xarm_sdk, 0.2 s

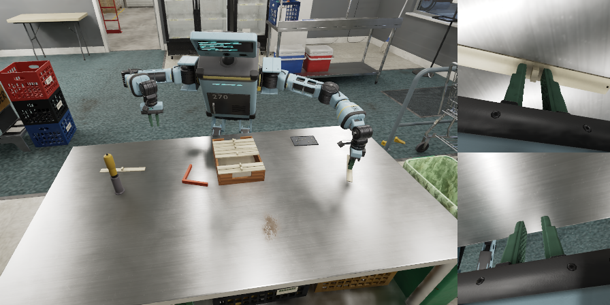R 410 -371 941, 1 -1 -100, 26 -97 1, 22. L 449 694 778, 0 0 -100, -98 22 0, 22. Base. Camera 1612 173 1681, -80 -9 -60, -11 99 0
right.set_servo_cartesian([409.5, -370.6, 940.6, 179.5, -0.4, 15.0])
right.set_gripper_position(167)
left.set_servo_cartesian([448.8, 694.0, 778.2, 179.9, 0.0, -102.8])
left.set_gripper_position(168)
base.move(0.0, 0.0, 0.0)

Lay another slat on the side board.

right.set_servo_cartesian([409.5, -370.7, 940.6, 179.7, -0.5, 15.0])
left.set_servo_cartesian([448.4, 693.9, 778.3, 180.0, 0.0, -103.0])
base.move(0.1, -0.1, 0.0)
